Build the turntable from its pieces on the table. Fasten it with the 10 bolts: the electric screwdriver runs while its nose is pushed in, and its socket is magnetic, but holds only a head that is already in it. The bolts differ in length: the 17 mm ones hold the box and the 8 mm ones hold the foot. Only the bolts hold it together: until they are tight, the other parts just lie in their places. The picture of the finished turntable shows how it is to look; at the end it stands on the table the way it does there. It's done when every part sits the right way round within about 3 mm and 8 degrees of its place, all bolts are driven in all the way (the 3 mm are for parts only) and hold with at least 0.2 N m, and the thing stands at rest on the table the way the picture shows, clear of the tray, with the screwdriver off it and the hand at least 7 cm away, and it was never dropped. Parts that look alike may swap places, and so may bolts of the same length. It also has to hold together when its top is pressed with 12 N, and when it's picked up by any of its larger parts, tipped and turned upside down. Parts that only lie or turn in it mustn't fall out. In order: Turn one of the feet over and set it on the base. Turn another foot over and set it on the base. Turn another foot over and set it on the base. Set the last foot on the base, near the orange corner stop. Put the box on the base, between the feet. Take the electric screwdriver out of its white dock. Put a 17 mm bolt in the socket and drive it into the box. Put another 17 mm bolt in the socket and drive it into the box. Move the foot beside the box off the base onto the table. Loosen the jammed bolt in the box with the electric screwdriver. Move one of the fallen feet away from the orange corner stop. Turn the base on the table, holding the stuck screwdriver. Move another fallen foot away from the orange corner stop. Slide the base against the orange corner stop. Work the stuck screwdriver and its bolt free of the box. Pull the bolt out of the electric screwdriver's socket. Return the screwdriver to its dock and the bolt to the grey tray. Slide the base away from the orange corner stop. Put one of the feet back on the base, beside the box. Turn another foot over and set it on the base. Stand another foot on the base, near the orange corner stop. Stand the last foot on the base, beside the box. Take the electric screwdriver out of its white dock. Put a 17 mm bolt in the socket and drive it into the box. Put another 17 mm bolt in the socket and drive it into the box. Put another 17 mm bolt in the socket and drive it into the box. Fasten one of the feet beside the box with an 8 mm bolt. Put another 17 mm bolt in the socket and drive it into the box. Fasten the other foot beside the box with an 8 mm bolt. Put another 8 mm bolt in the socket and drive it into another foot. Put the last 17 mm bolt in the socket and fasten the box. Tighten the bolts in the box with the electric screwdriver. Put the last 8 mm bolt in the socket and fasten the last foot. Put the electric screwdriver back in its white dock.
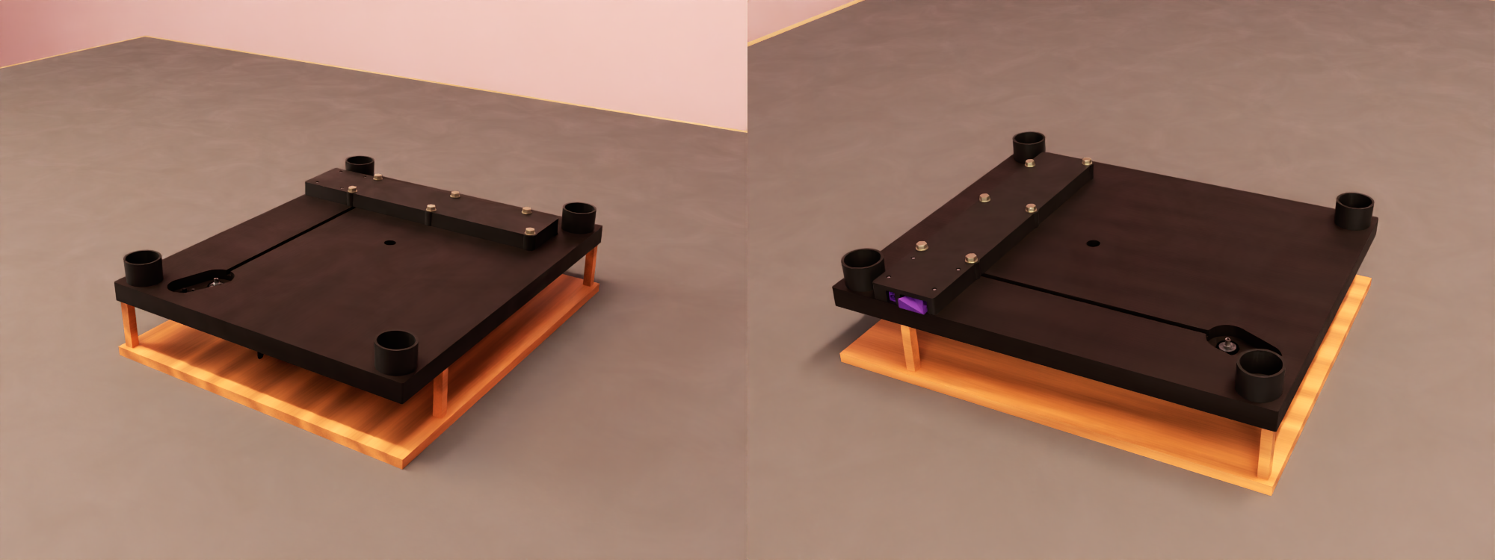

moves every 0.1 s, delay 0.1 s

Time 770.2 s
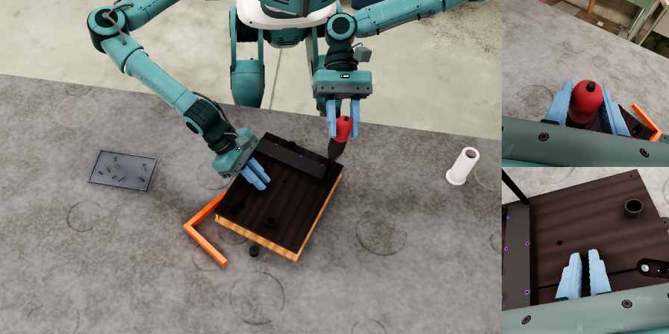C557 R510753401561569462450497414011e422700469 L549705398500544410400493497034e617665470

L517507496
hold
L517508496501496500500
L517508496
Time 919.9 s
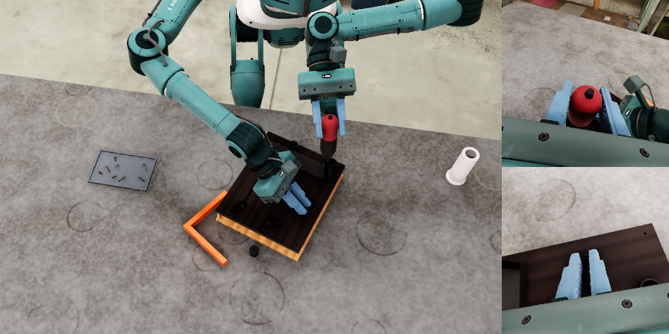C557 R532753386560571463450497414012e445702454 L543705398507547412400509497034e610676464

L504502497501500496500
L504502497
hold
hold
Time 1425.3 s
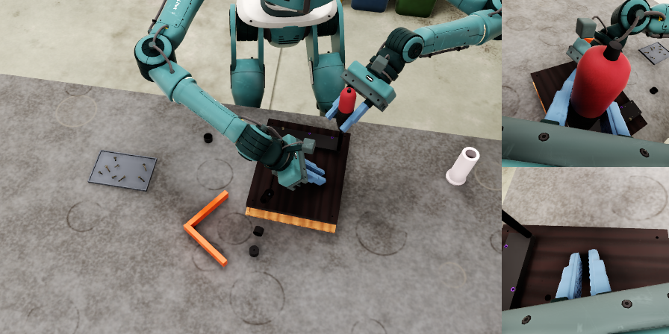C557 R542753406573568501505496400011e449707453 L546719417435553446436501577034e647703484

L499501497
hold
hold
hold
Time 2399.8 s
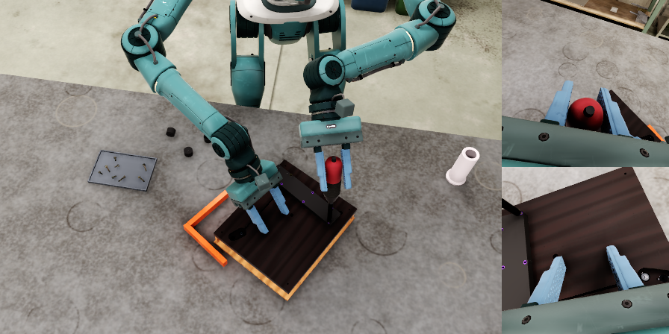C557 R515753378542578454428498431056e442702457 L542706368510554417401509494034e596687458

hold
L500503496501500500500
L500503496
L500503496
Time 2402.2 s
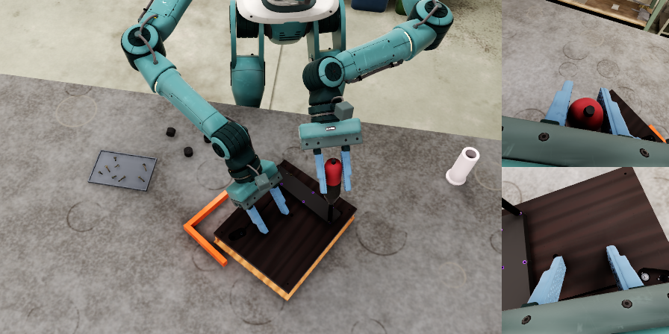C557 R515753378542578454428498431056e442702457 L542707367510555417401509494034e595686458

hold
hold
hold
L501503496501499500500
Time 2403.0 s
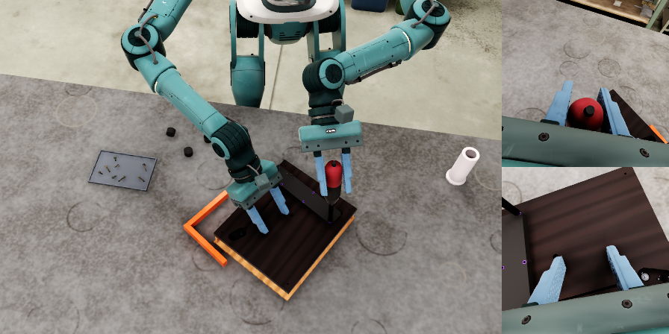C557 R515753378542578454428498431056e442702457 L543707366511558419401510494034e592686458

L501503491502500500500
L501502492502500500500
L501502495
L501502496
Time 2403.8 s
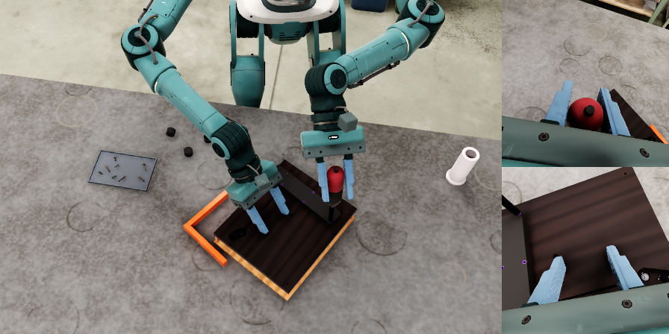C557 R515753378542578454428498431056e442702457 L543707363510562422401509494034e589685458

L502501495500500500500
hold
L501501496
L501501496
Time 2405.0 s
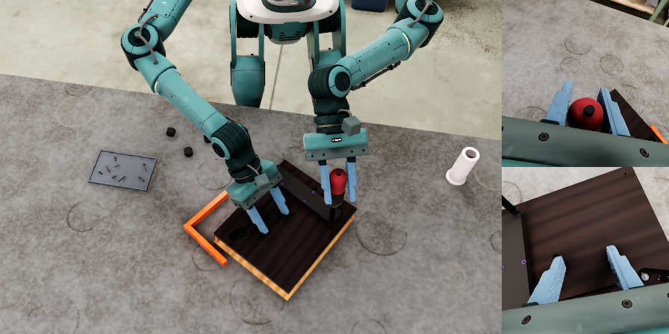C557 R515753378542578454428498431056e442702457 L544707362510563423401508494034e589685458

hold
hold
hold
hold
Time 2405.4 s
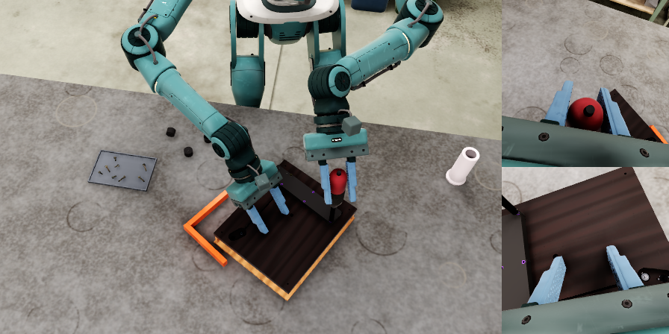C557 R515753378542578454428498431056e442702457 L544707362510563423401508494034e589685458

hold
hold
hold
hold
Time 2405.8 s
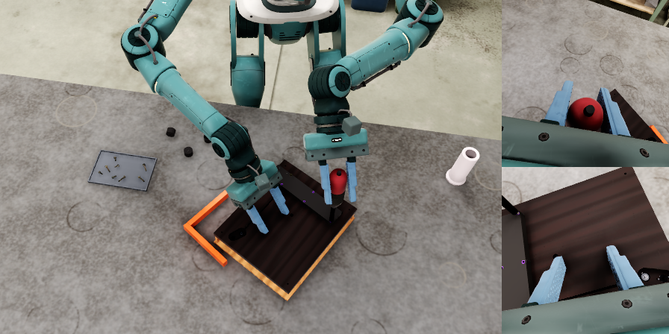C557 R515753378542578454428498431056e442702457 L544707362510563423401508494034e589685458

hold
hold
hold
hold
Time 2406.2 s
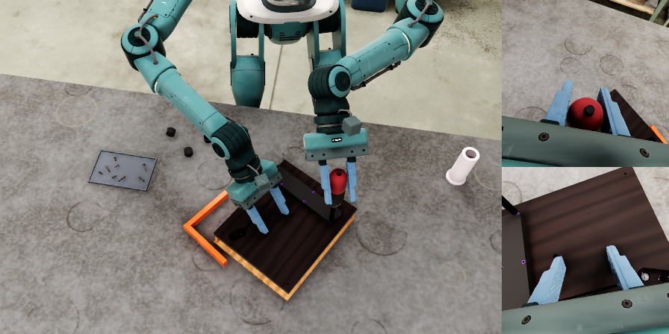C557 R515753378542578454428498431056e442702457 L544707362510563423401508494034e589685458

hold
hold
hold
L501502497
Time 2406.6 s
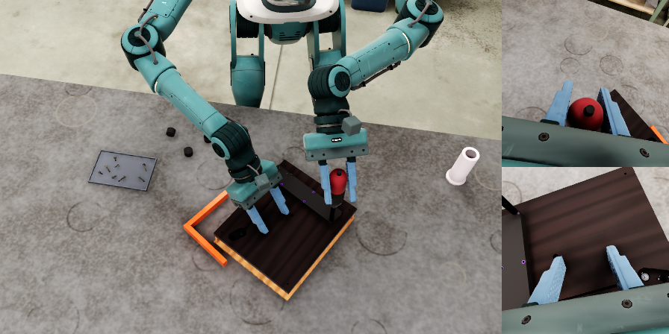C557 R515753378542578454428498431056e442702457 L544707362510563423401508494034e589685458

L502502496500501500500
L505502496501500501500
L506502495501500501500
L506502495501500501500
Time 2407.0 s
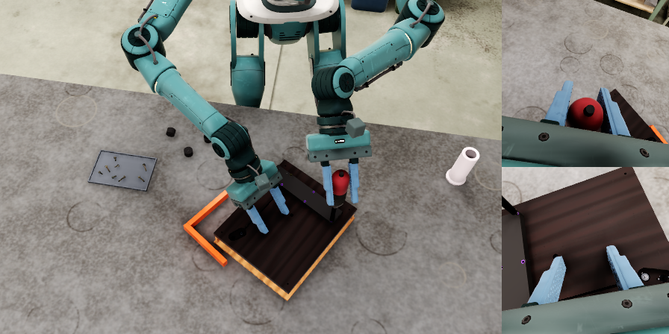C557 R515753378542578454428498431056e442702457 L545708362509565424400507494034e589685458

L507502495501500501500
L506502495501500501500
hold
L502501497
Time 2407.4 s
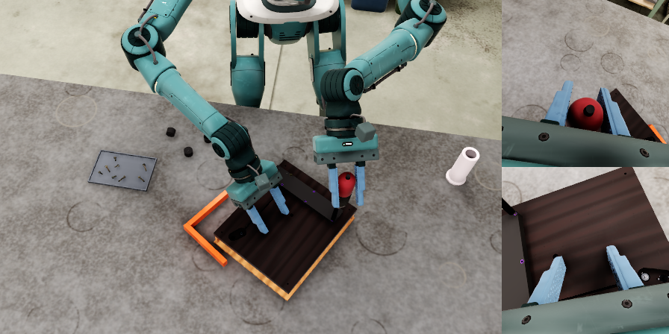C557 R515753378542578454428498431056e442702457 L548708361507567426400503494034e590685458

L502501498499500499500
hold
L502502497499500500500
hold
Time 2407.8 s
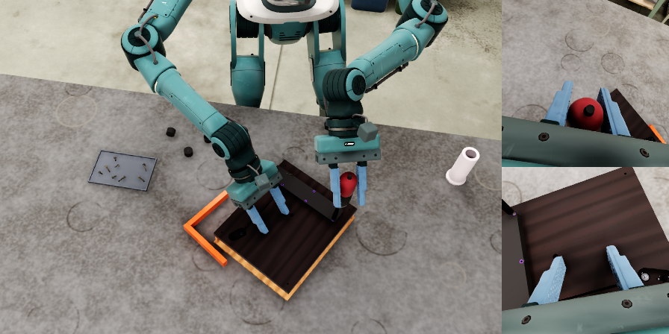C557 R515753378542578454428498431056e442702457 L548708361506567426400503494034e591685458

L502502498
hold
L501501498500500500500
L502502498
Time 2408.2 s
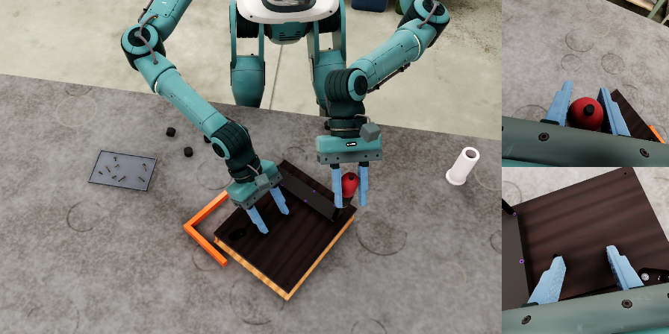C557 R515753378542578454428498431056e442702457 L549708361506567426400502494034e592685458

hold
L501502498499500501500
L503504498500500501500
hold
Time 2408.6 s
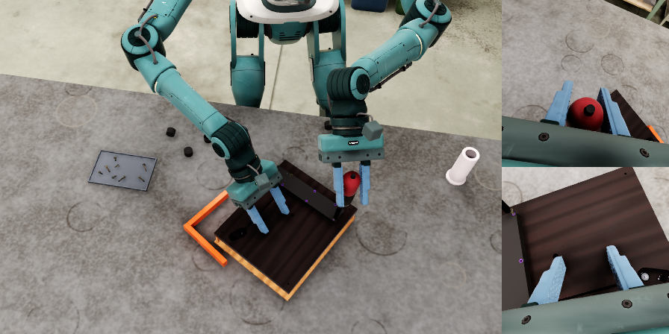C557 R516753378542578454428498430056e442702457 L550707361505567426400500494034e593685458

hold
hold
hold
hold
hold
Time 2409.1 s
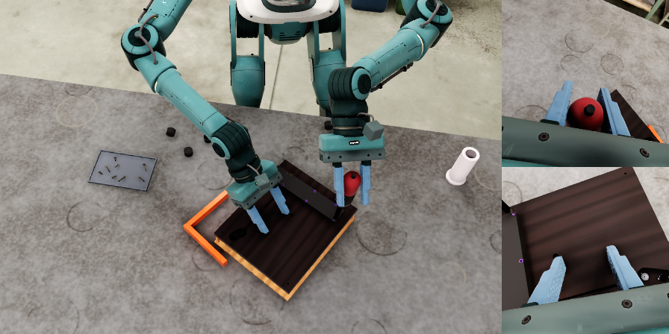C557 R516753378542578454428498430056e442702457 L550707361505567426400501494034e593685458

hold
hold
hold
hold
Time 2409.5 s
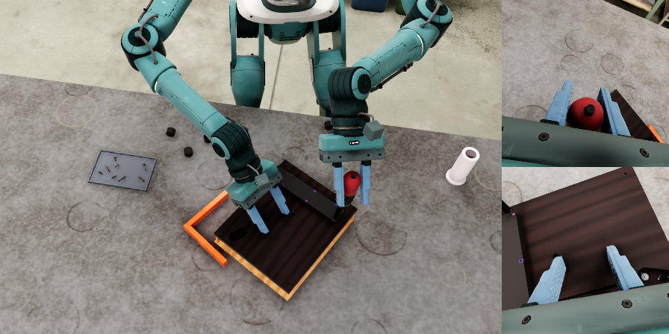C557 R516753378542578454428498430056e442702457 L550707361505567426400501494034e593685458

hold
hold
hold
hold
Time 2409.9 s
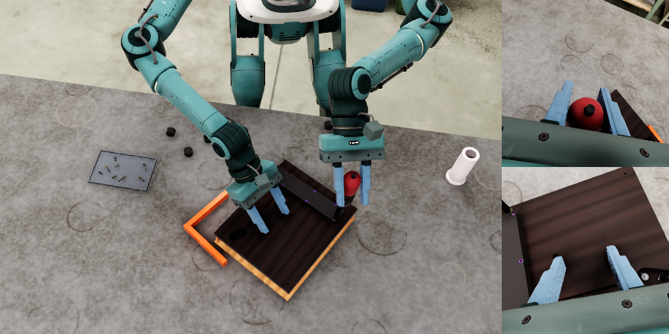C557 R516753378542578454428498430056e442702457 L550707361505567426400501494034e593685458

hold
hold
hold
hold
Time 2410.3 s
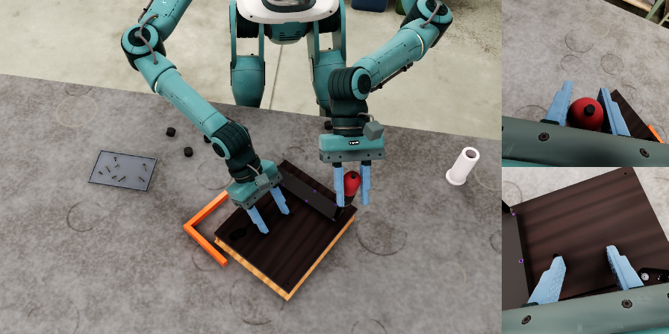C557 R516753378542578454428498430056e442702457 L550707361505567426400501494034e593685458

hold
hold
L500504498
L502504498500500500500
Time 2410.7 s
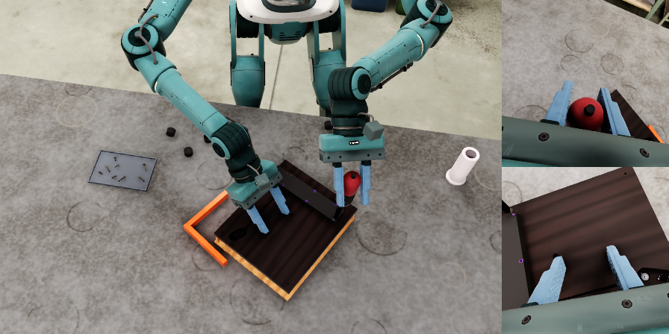C557 R516753378542578454428498430056e442702457 L550707361505567426400501494034e593685458

L504504499500500501500
L505503500500500502500
L505503501499500502500
L505502501499500502500
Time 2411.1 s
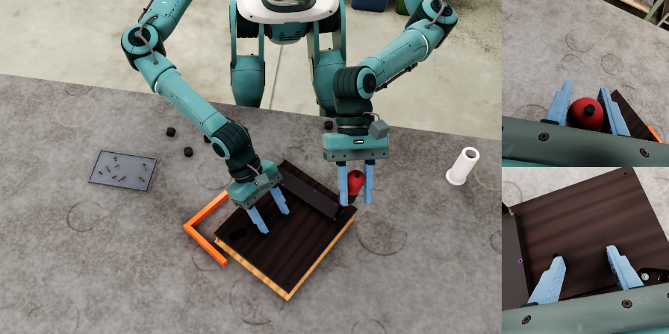C557 R516753378542578454428498430056e442702457 L552707362503566425400498494034e596686458

L505502501500500502500
L503502500500500501500
L501502499500500501500
L500502499
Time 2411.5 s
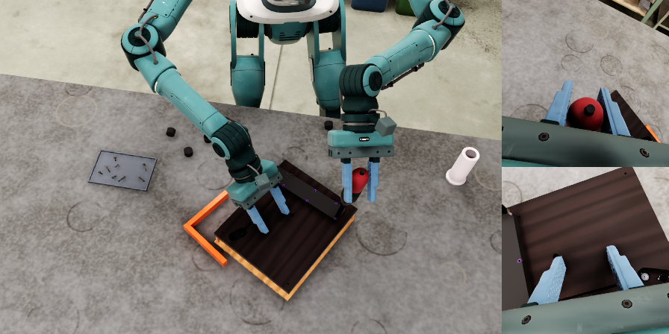C557 R516753378542578454428498430056e442702457 L553707363501565424400495494034e601687459

L500502499
L500502500500500501500
L501502500
hold
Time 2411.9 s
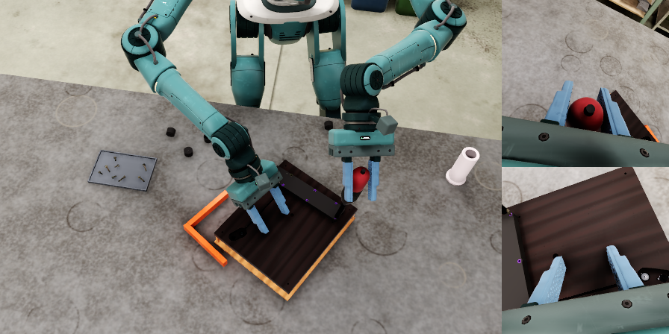C557 R516753378542578454428498430056e442702457 L554707363501565424400494494034e602687459

L501502499500500500500
L501502500
L501502500500500501500
hold
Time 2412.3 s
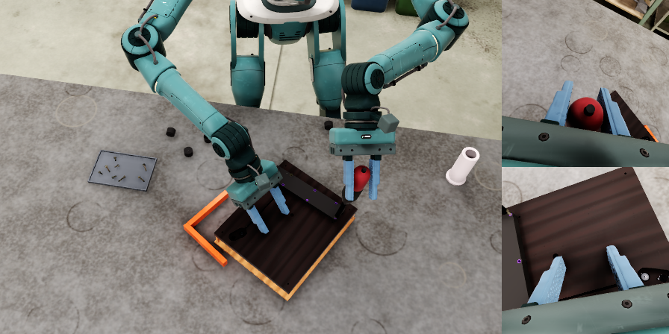C557 R516753378542578454428498430056e442702457 L554707364500564423400493494034e604688459

L500503499
hold
L500503499
hold
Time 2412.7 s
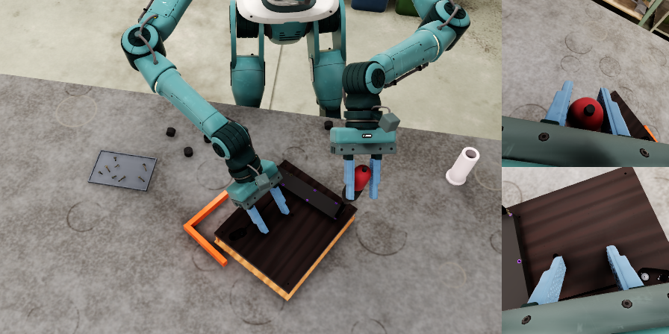C557 R516753378542578454428498430056e442702457 L554707364500563423400492494034e604688460

L499503499501500500500
hold
hold
L500503498
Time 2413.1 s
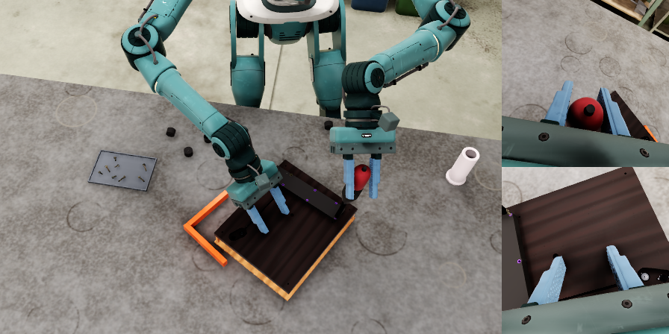C557 R516753378542578454428498430056e442702457 L554707364500563422400493494034e604688460

hold
hold
hold
hold
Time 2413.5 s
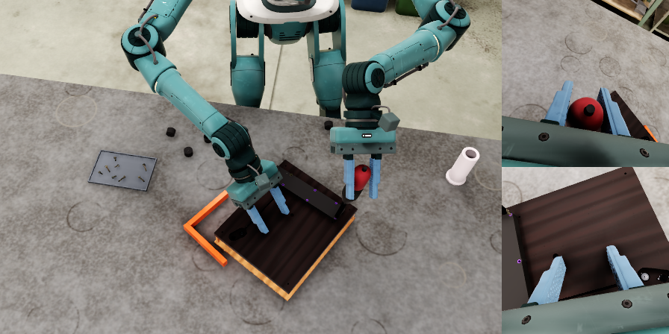C557 R516753378542578454428498430056e442702457 L554707364500563422400493494034e604688460

hold
hold
hold
hold
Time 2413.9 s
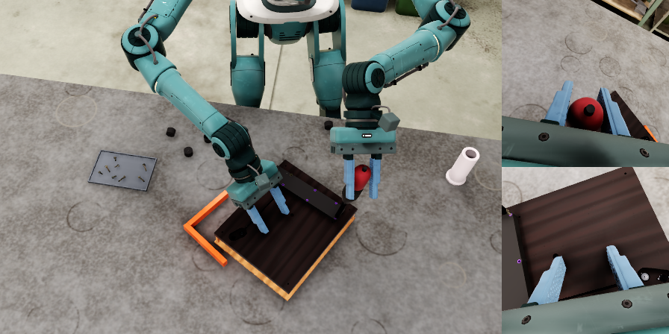C557 R516753378542578454428498430056e442702457 L554707364500563423400493494034e604688460

hold
hold
hold
hold
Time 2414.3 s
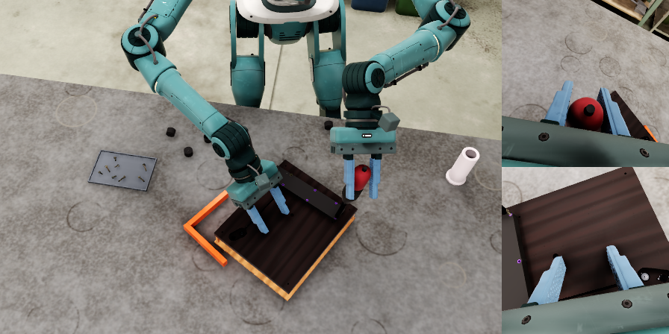C557 R516753378542578454428498430056e442702457 L554707364500563423400493494034e604688460

hold
hold
hold
hold
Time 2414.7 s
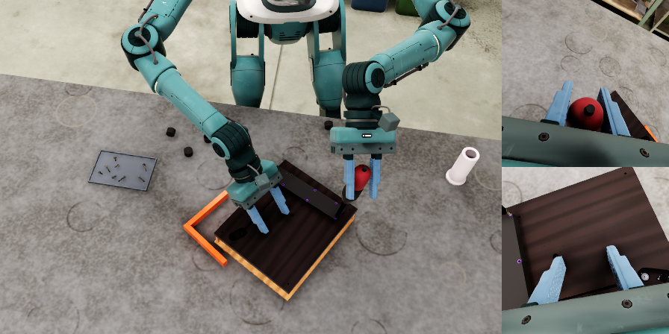C557 R516753378542578454428498430056e442702457 L554707364500563423400493494034e604688460

hold
L500503500500500500500
L500502502499500501500
L501502503499500501500
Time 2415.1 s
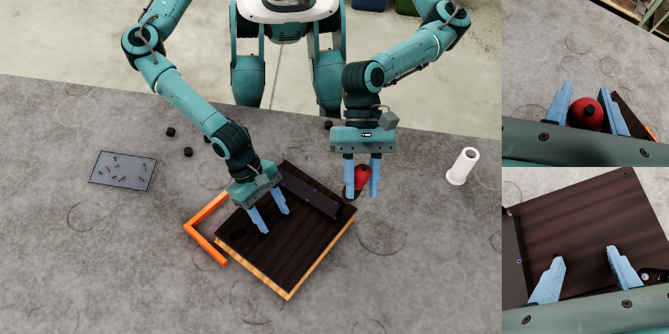C557 R516753378542578454428498430056e442702457 L554707365500562421400492494034e605689460

L500502504499500501500
L500502505498500501500
L500502506499500501500e509500502
Re504505499 L499502504500500501500
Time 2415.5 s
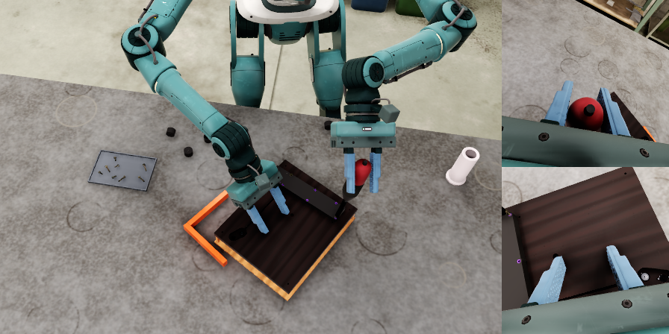C557 R516753378542578454428498430056e442703457 L555706368499558418401491494034e609689461

L498502501501500501500
L498503500501500501500
L498503501
L498503500501500501500
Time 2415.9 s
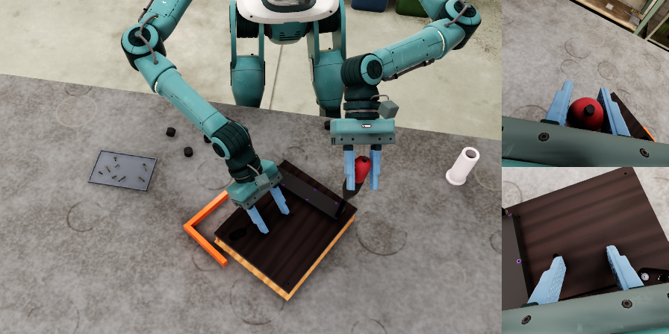C557 R516753378542578454428498430056e442702457 L555706369500556417401491494034e610689461

L498503500
L497502500501500501500
L497502500
L497502500
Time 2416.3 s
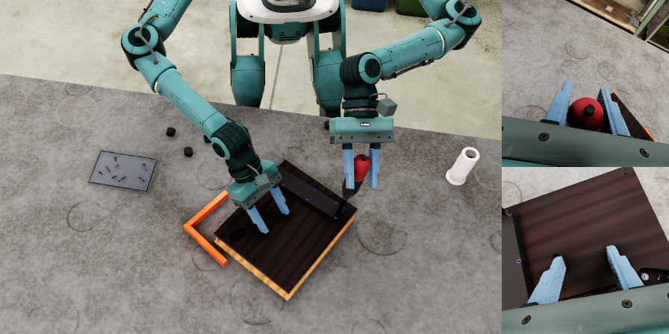C557 R516753378542578454428498430056e442702457 L555706369501556417401492494034e611689461

L497503501
L497503501501500502500
L497503501
hold
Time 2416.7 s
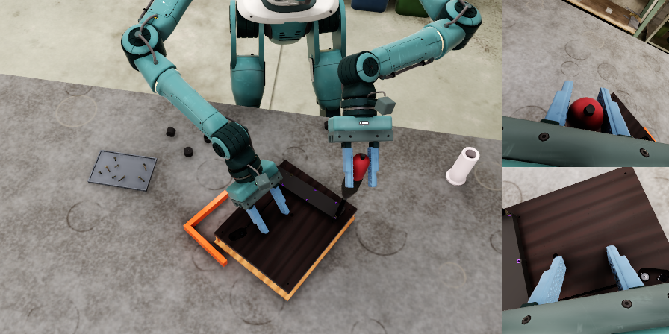C557 R516753378542578454428498430056e442702457 L554706370501554416400492494034e611689461

hold
L498503499502501502500
hold
hold
